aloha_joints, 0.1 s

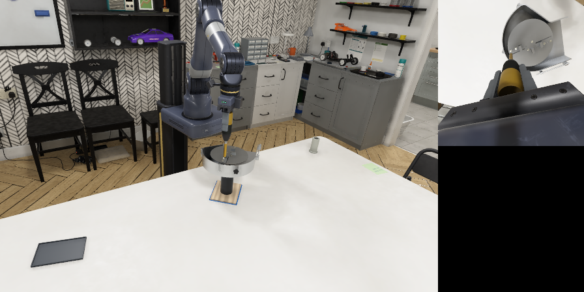R joints 25 30 79 0 71 -53, 481 -197 348, -1 -1 -100, -47 88 0, 36. Torso joints 585. Base. Camera 1176 -892 776, -64 61 -46, 67 74 5
[0.436, 0.528, 1.377, -0.003, 1.243, -0.922, 0.33, 0.585, 0.000, 0.000, 0.000]

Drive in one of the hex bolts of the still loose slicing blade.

[0.442, 0.525, 1.398, -0.002, 1.223, -0.929, 0.00, 0.586, 0.000, 0.000, 0.000]
